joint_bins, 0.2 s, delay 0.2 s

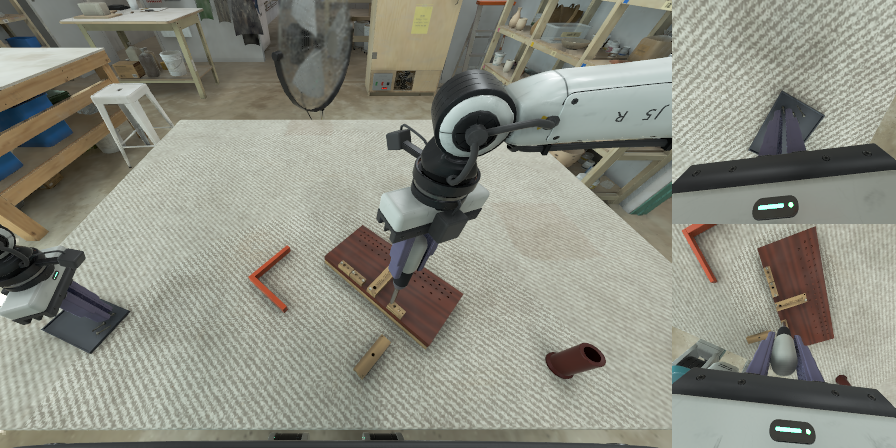R joints 112 36 -106 119 -75 80 59, 372 -123 202, 0 0 -100, 34 -94 0, 34. L joints 22 86 -43 95 -96 71 -62, 359 528 24, 0 0 -100, -94 -33 0, 8. Torso joints 350. Base. Head 0 48. Camera 149 0 557, 67 0 -74, 0 -100 0

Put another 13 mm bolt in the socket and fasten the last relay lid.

128 128 128 128 128 128 128 1 128 127 128 127 127 127 128 17 128 128 128 128 128 128
